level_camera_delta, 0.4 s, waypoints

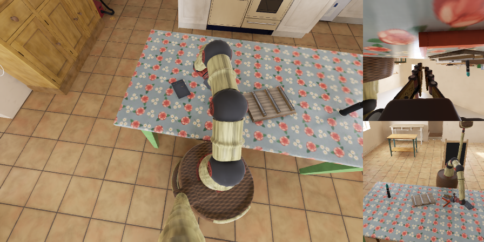R 297 796 520, 64 29 -71, 74 0 67, 5. Base. Camera 1623, 0 92 40, 100 0 0

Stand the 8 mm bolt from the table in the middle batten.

R538466510514507512501 B500500500
